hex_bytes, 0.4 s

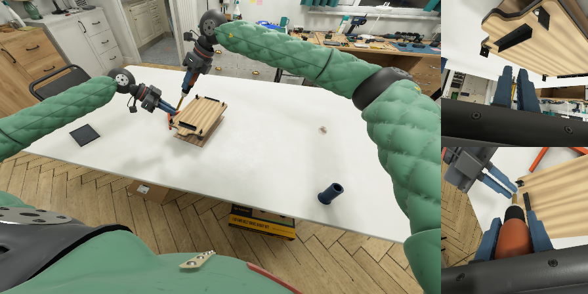R -125 316 584, -50 86 -5, 41 29 87, 34. L -209 432 574, 72 69 8, -10 -1 99, 9. Camera 604, 0 76 65, 100 0 0

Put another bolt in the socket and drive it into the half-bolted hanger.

8EA9A776F75371A7F7FFF9AF81667A8268B4ADAE03
